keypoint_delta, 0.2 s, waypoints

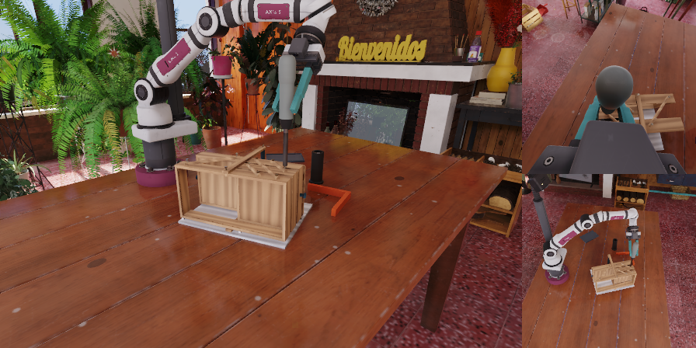R 50 99 641, -34 77 -54, -86 -1 52, 29. Camera 395, 0 36 93, 100 1 0

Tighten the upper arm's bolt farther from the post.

R501504500474498513524498483
